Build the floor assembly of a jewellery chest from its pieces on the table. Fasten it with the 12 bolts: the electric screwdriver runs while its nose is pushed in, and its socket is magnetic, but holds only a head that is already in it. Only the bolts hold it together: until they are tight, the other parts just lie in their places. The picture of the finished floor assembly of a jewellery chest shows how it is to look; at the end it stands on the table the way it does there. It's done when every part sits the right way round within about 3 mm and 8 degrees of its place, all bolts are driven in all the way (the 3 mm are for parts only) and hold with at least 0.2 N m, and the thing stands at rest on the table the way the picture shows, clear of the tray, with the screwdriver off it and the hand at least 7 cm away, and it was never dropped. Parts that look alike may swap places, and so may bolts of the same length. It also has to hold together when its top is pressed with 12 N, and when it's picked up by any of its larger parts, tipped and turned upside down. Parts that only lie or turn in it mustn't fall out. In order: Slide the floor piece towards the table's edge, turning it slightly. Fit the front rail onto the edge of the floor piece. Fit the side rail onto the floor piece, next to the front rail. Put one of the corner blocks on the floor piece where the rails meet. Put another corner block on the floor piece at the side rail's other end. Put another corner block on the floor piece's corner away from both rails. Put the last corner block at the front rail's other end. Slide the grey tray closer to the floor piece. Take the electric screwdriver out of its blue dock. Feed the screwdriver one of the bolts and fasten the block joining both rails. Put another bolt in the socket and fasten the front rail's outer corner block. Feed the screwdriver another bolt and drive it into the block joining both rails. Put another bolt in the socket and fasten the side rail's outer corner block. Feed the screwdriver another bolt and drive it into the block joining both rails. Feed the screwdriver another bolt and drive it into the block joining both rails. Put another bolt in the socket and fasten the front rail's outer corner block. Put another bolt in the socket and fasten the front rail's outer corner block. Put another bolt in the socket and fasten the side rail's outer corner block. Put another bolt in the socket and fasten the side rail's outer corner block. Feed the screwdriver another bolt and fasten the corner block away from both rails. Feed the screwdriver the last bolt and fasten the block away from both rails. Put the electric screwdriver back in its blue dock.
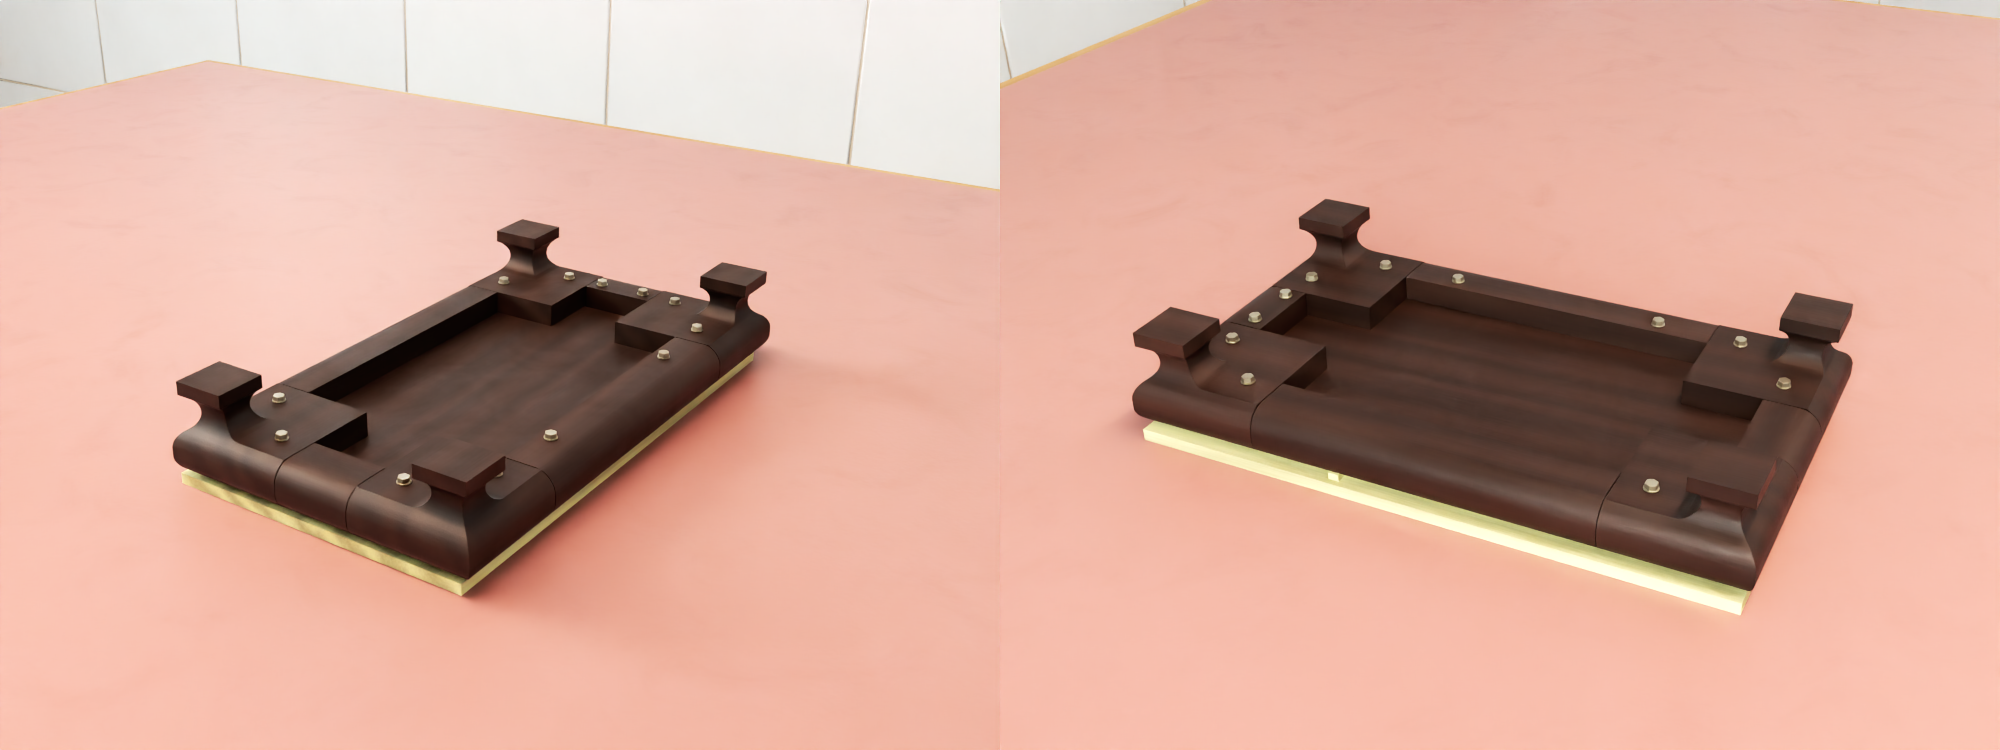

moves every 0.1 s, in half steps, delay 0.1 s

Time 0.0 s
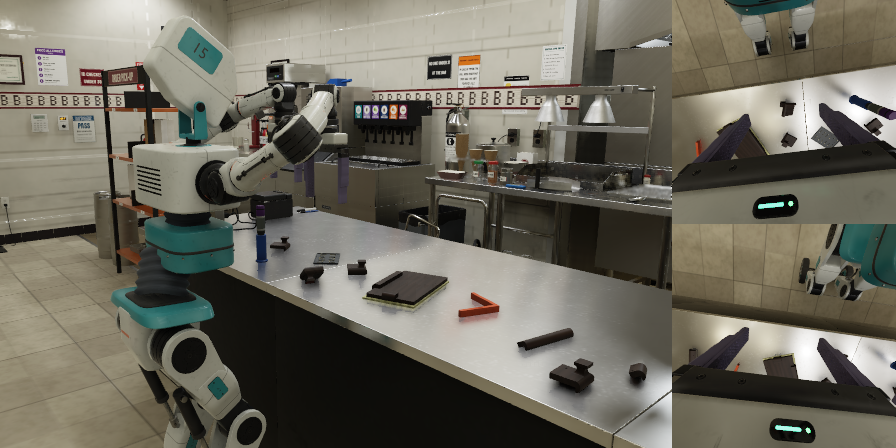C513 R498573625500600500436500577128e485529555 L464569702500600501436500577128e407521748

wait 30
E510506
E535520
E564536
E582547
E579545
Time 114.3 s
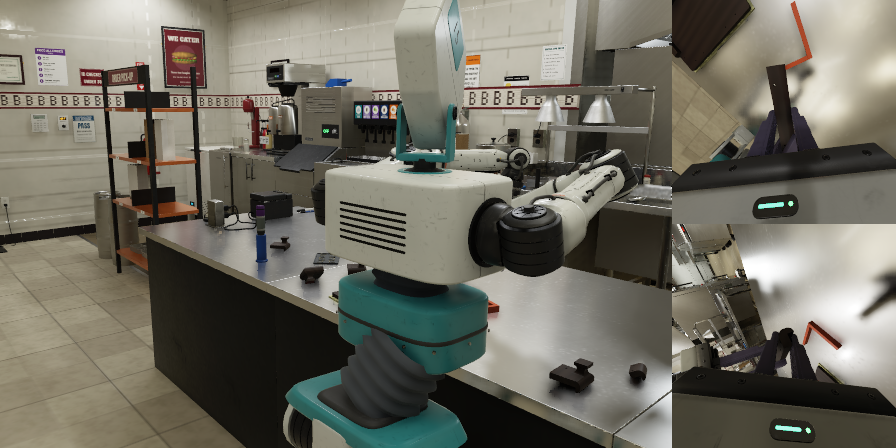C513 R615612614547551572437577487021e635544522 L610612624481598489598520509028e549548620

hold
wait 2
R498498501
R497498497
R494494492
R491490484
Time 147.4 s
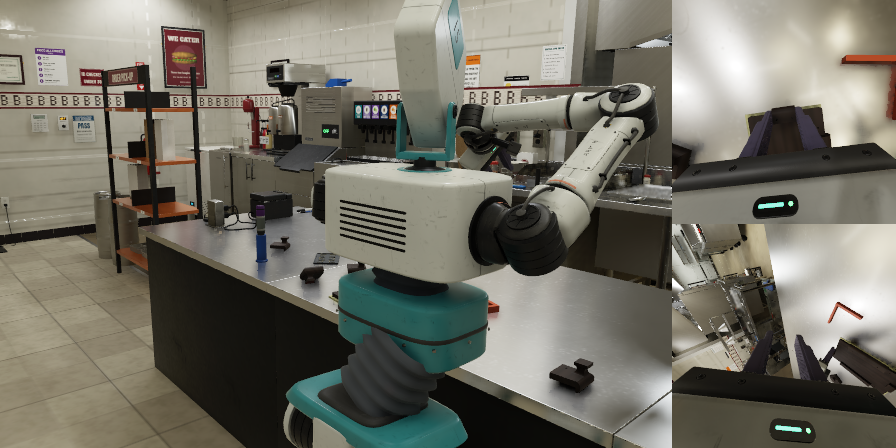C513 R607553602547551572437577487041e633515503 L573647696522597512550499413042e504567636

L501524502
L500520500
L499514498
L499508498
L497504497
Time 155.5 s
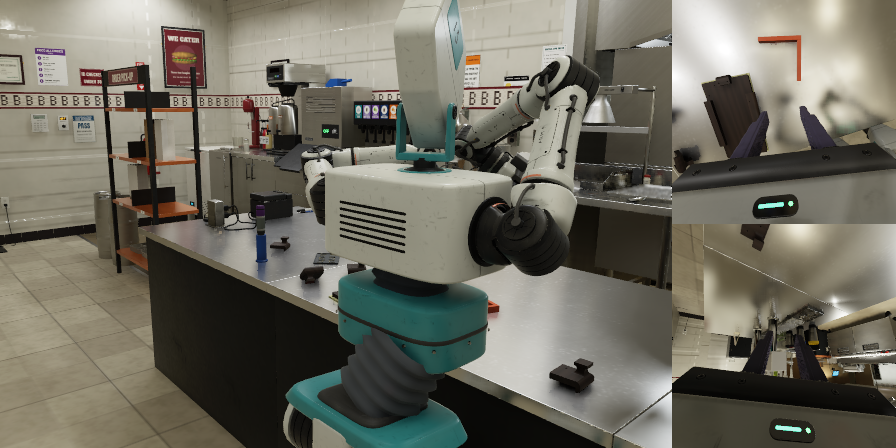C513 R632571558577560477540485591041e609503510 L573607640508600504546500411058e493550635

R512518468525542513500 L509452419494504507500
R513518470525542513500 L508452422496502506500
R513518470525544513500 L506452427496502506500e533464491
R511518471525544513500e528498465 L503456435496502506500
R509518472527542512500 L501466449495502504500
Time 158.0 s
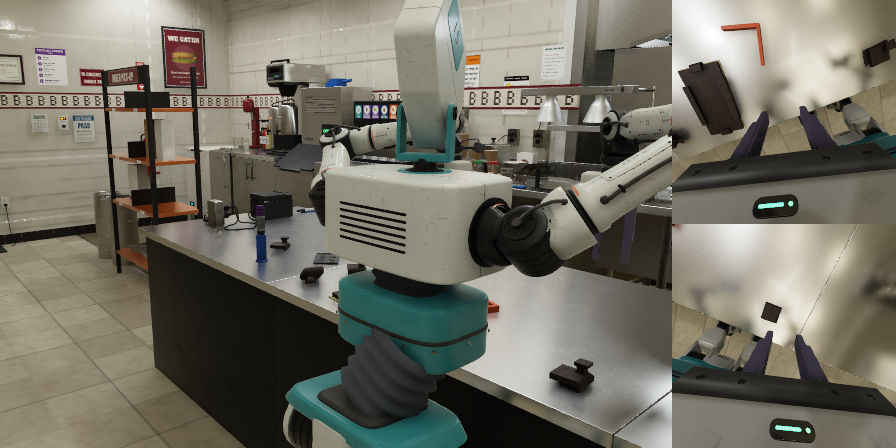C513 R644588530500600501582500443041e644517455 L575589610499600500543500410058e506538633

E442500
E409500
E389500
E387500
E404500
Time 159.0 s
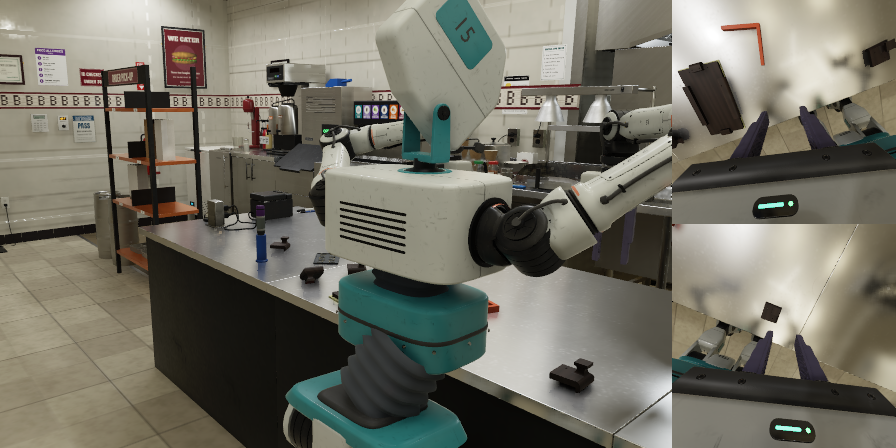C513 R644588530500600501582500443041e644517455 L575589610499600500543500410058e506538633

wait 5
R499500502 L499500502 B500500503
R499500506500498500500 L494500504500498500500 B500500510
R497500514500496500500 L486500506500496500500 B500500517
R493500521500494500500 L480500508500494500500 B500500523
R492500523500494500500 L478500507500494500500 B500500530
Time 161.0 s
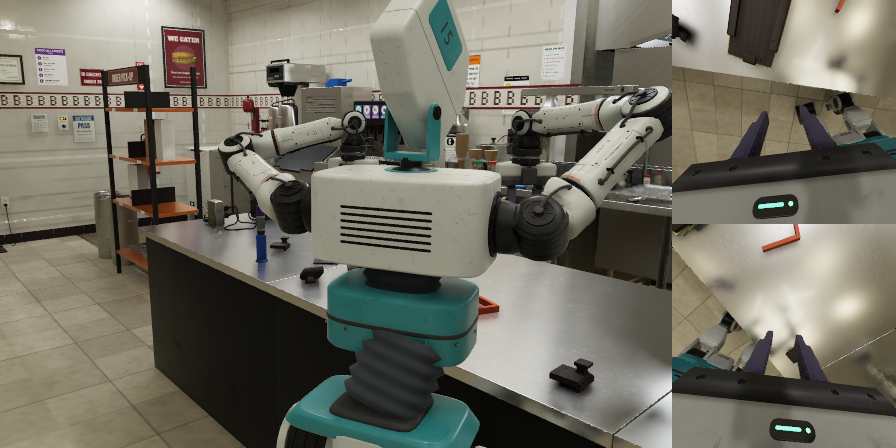C513 R613588585500600500600500497041e650515517 L512589616500600500585500447058e444541605

R491500509 L489498498 B500500580
R492500505500498500500 L491500496498498501500 B500500581
R493500504 L493500495 B500500583
R495500503502498499500 L494500496500498500500 B500500584
B500500583
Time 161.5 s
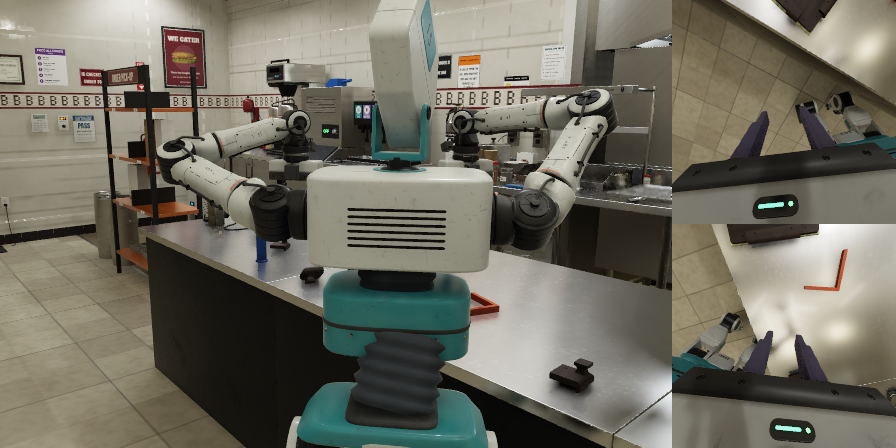C513 R582589607499600500596501530041e639515554 L476589603500600499598500478058e416542571

B500500582
B500500582
R502500500 L502500502 B500500580
R504500500 L502500504 B500500578
R508500500500502500500 L504500506500502500500 B500500575
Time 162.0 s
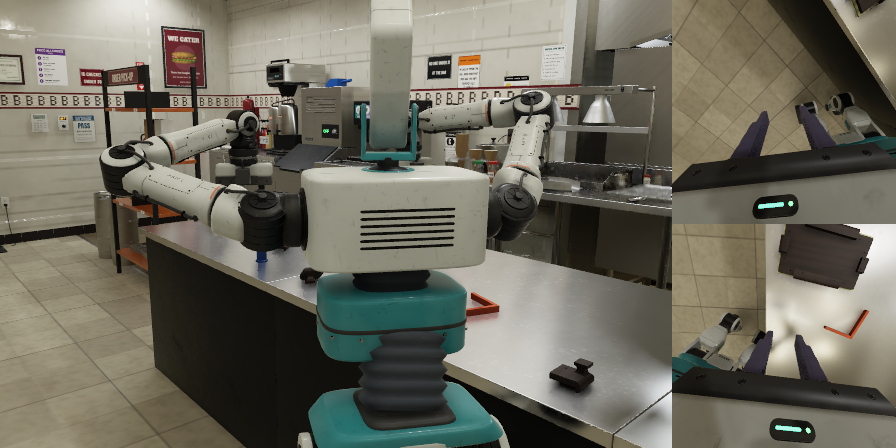C513 R548589617500600500581500558041e618515584 L449589580501600500599499510058e401542530

R510500500 L506500506 B500500572
R510500499500504500500 L507500508500504500500 B500500568
R512500499 L507500509 B500500564
R516500501500504502500 L508500512500504500500 B500500559
R518500502500504502500 L507500514500504500500 B500500554
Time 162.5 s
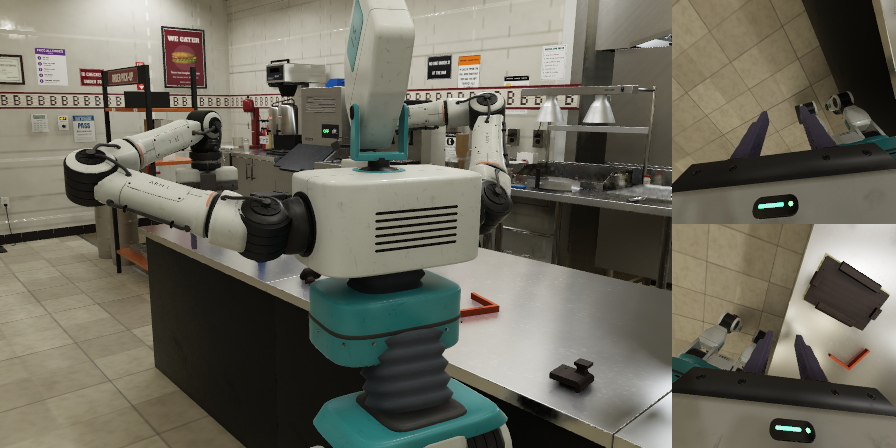C513 R521589617500600500565500576041e596516603 L434589558501600500594499533058e400542496

R518500503500504500500 L508500517500504500500 B500500548
R518500503500504500500 L507500517500504500500 B500500542
R518500502500506500500 L509500518500506500500 B500500537
R520500503500506500500 L510500519499506502500 B500500531
R522500505500506500500 L509500521499506502500 B500500524
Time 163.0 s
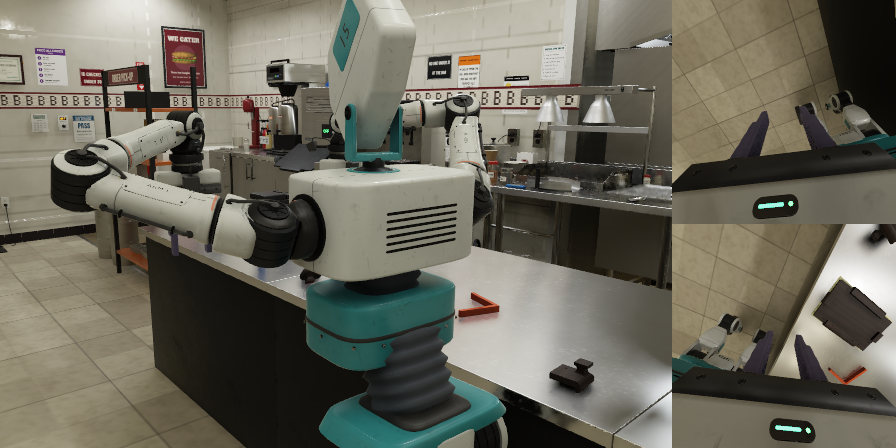C513 R507588615499600500556501583041e583516613 L428589545501600500590499544058e404541477

R524500506500506500500e521498496 L507500523500506500500 B500500517
R523500506500506500500 L507500523500506500500 B500500510
R522500504500506500500 L509500522500506500500
R522500506 L508500520
R517500506500504500500 L506498516500504500500
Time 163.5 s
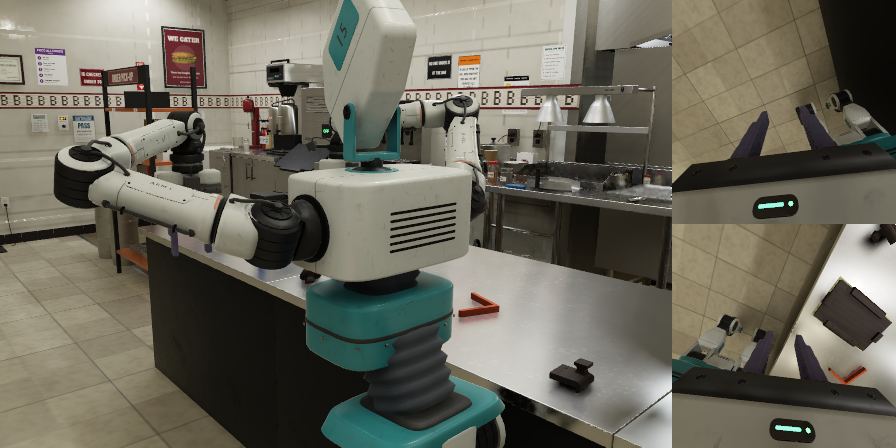C513 R508588615499600500557501582041e583517615 L428589546501600499590500543058e406539476

R510500503 L503500508
L503500504
hold
R500500500
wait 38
B503500500
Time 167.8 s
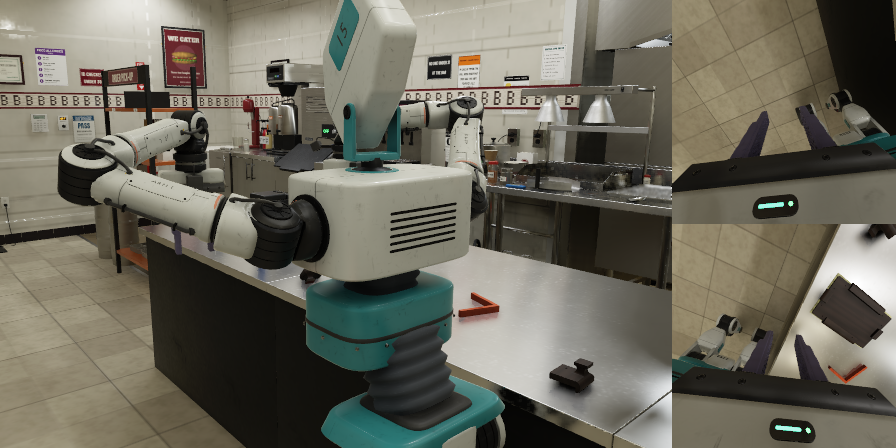C513 R510588615499600500558501582041e586518615 L429589548501600499591500542058e406538479

B509500500
B517500501
B523500501
R497502501 B529500501
L498500499 B535500501
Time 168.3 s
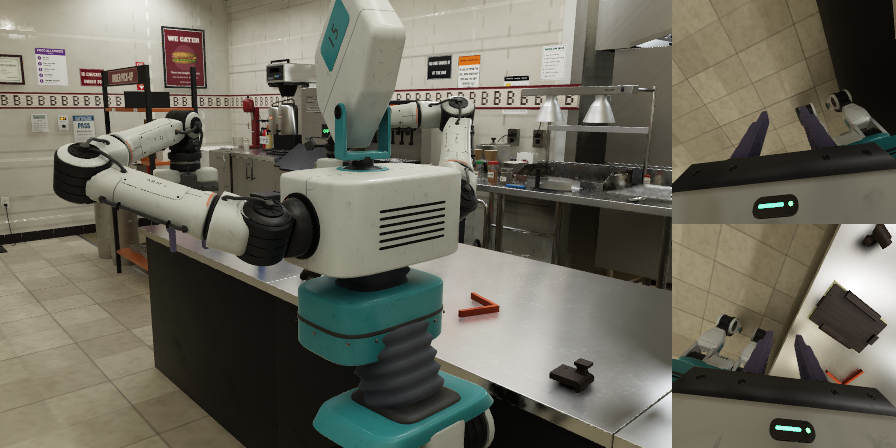C513 R505588622499600500558500582041e581518620 L424589554500600500591500542058e402538484

R497500501 B541500502
B547500502
L500502500 B551500502
B555500502
L498500499 B559500503
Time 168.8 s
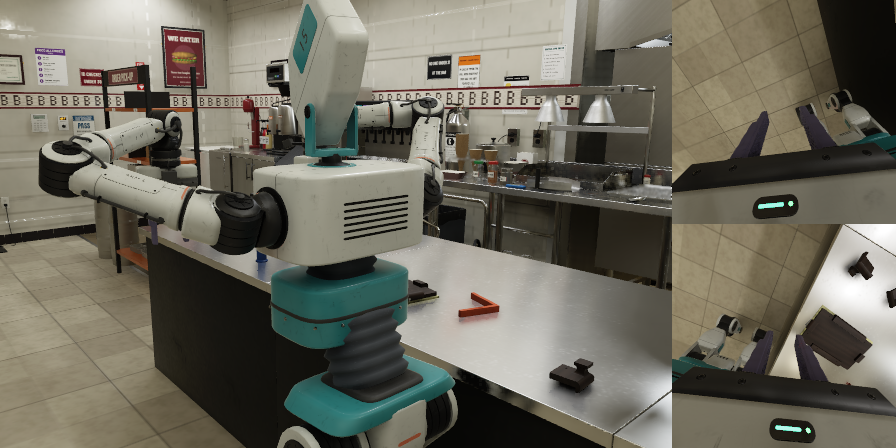C513 R488588640499600500557501582041e565517639 L407589572500600499590500543058e387539501

R498500499 L498500499 B563500503
B566501503
B569501503
B570500503
R499502502 B571500503
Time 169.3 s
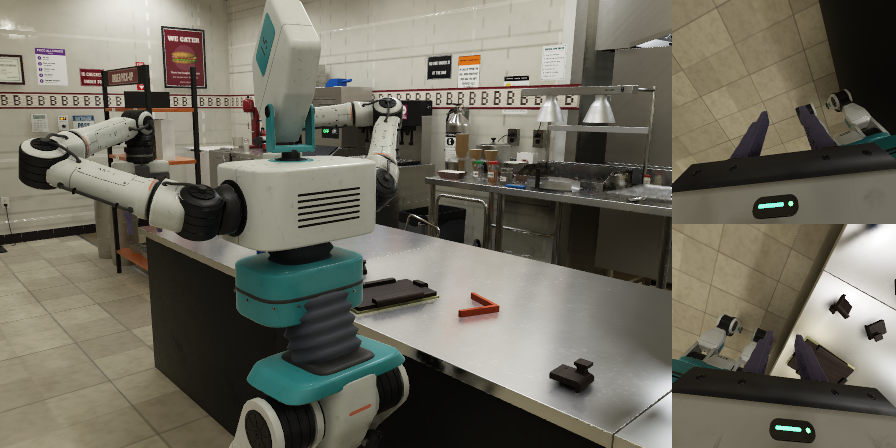C513 R463588667499600500556500583041e541517666 L383589598501600500590500544058e364539525

L502500501 B572500503
B572500503
B570500503
B569500503
B567500503
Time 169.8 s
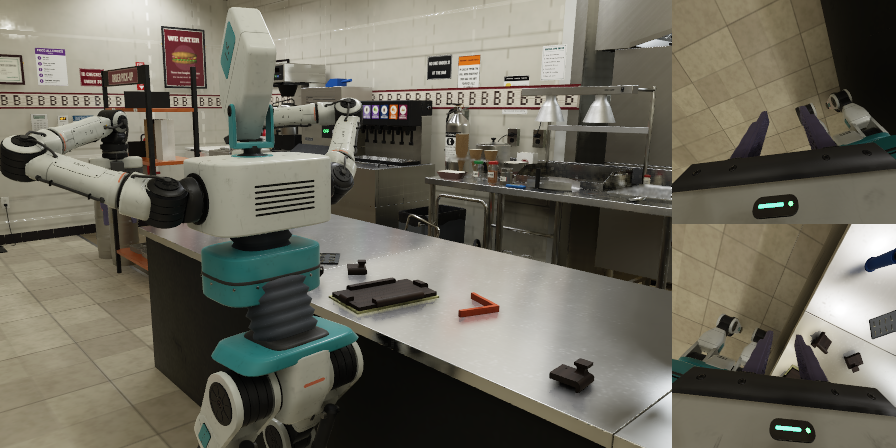C513 R435589697499600500555501583041e513517696 L357589626501600499589500545058e338539554

B565500502
B562500502
B558500503
B553500503
B548500502
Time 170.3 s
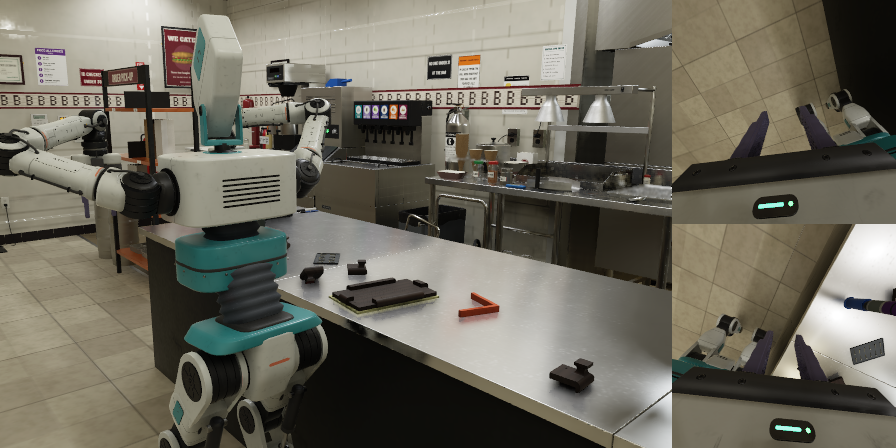C513 R411589722499600500554501584041e489517723 L333589651501600499589500546058e315539579

B544501501
R503498499 B539501501
L500500500 B532500502
B526500502
R503500499 B520500501
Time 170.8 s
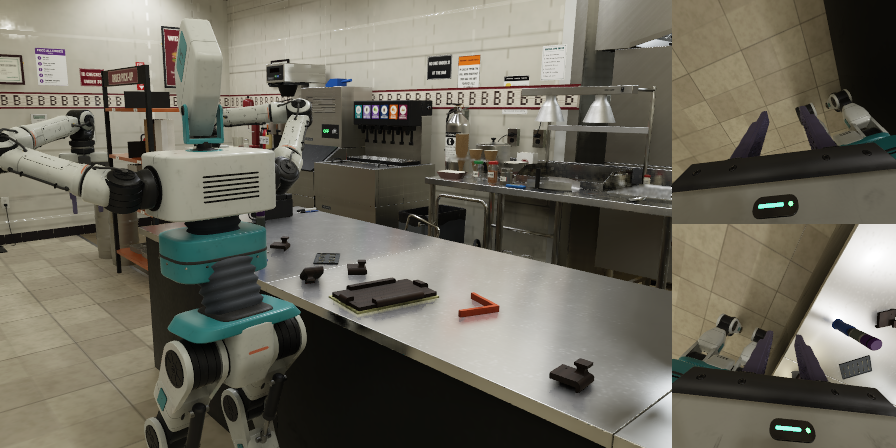C513 R396589738499600500554501584041e472517740 L318589666501600499589500547058e300539595

R502500501 L502500501 B513500500
R503500499 L501500503 B506500500
hold
L501498498
hold
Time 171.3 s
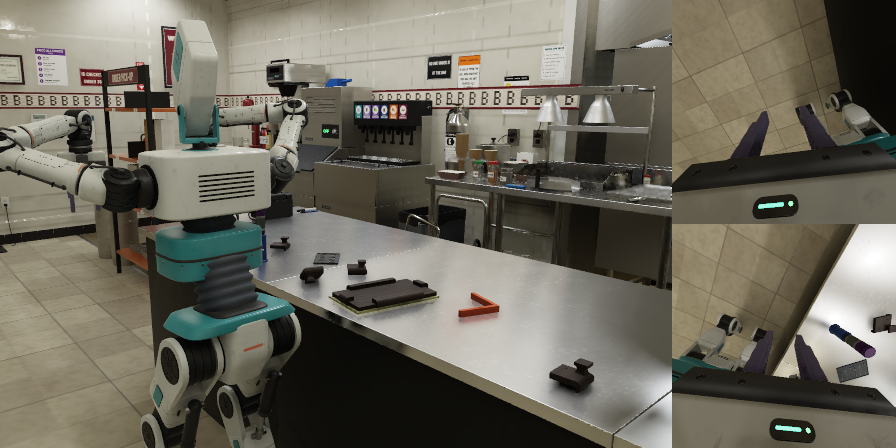C513 R393588741499600500554501584041e468518745 L315589670501600499589500547058e295539600

hold
hold
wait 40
R502500501 L501500503 B500500496
R508500502500502500500 L502500508500502500500 B500500490
R516500504500504500500 L506500515500504500500 B500500483
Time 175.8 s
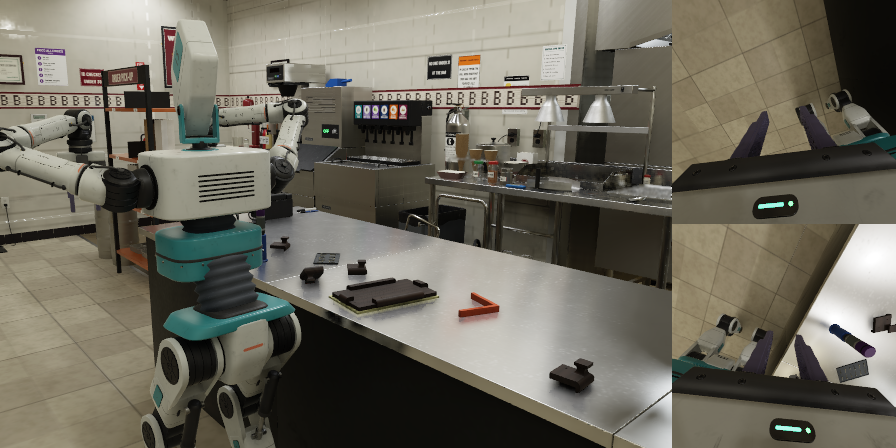C513 R394588741499600500554500584041e469518745 L316589670501600499589500546058e295538600

R520500506500506500500 L509500518500506500500 B500500476
R522500505500506500500 L510500521500506500500 B500500470
R523500502500506500500 L509500522500506500500 B500500464
R523500504500506500500 L511500520500506500500 B500500458
R523500503500504500500 L511500520 B500500452
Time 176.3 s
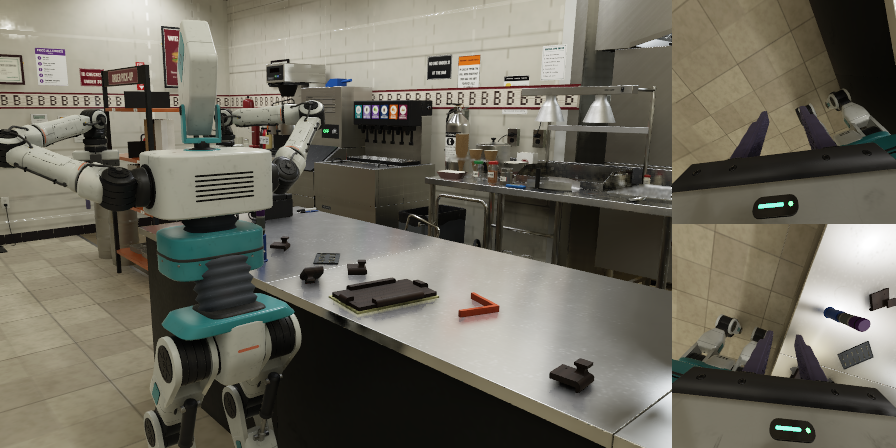C513 R410588744499600500566501575041e485519739 L322589685501600499595500532058e294538618

R522500500500504500500 L513500518500504500500 B500500447
R521500501500506500500 L511500516500506500500 B500500441
R519500499500506500500 L510500515502506501500 B500500437
R517500498500504500500 L511500513502504500500 B500500433
R517500497500504498500 L512500510500504500500 B500500429
